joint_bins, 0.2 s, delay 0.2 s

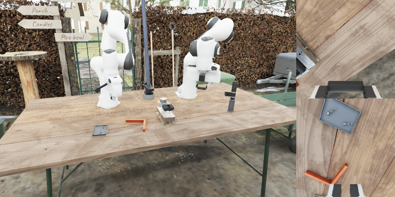R joints -41 -21 45 160 24 38 58, 429 -361 188, 0 0 -100, -97 -26 0, 12. L joints 121 -39 -92 122 -42 68 -168, 553 171 253, -6 3 -100, 63 78 -2, 49. Camera 1521 -467 575, -90 27 -34, 29 96 0

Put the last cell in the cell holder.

128 128 128 128 128 128 128 37 154 118 117 124 115 126 104 147
